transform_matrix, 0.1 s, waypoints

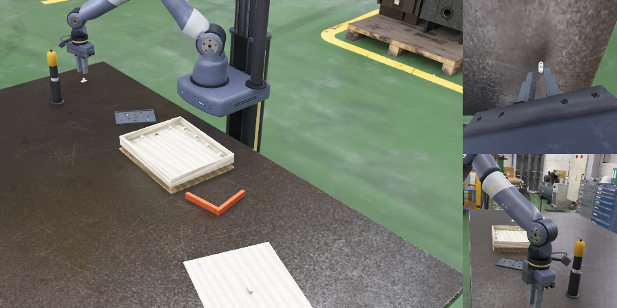R 425 -390 53, 0 0 -100, 29 -96 0, 19. Base. Camera 1515 1593 1062, -60 -59 -54, -73 68 5
matrix: 0.956 0.294 0.000 0.425 0.294 -0.956 0.003 -0.390 0.000 -0.003 -1.000 0.053; gripper: 0.019
base: 0.000 0.000 0.000

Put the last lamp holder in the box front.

matrix: 0.987 0.158 0.000 0.423 0.158 -0.987 0.003 -0.391 0.000 -0.003 -1.000 0.047
